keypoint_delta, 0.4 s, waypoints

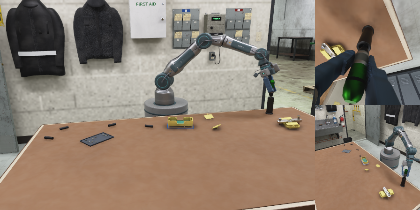R 747 395 1630, 30 91 -28, 67 0 74, 29. Base. Camera 550, -1 28 96, 100 2 0

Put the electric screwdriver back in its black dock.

R500503500520501523480500479 B500501500
